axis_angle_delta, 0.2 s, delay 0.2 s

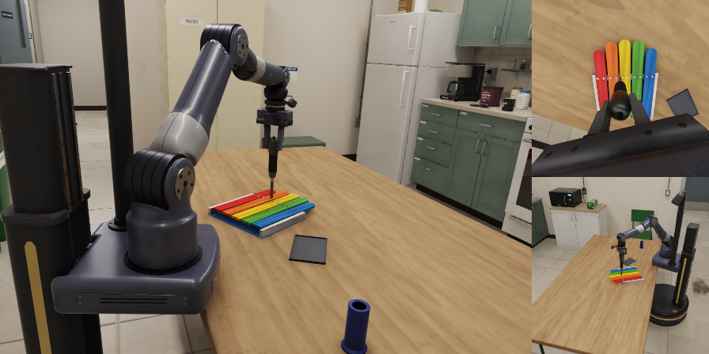R 323 519 222, 0 -1 -100, 87 -49 1, 34. Base. Camera 234 -770 522, 5 95 -30, 100 -4 4

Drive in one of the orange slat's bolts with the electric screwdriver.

position: -1.1 1.1 0.1; rotation: 0.34 0.90 -0.27 0.1; gripper: 0.0
base: 0.0 0.0 0.0
